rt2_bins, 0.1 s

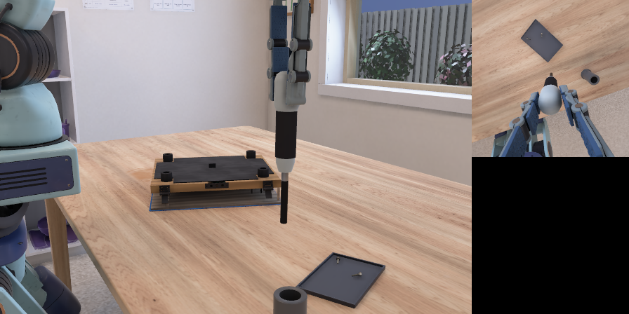R 336 -352 319, 0 2 -100, -13 -99 -2, 35. Base. Camera -43 -867 375, 48 84 -24, 87 -50 -1

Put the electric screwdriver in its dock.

0 118 112 129 128 128 128 255 128 128 128
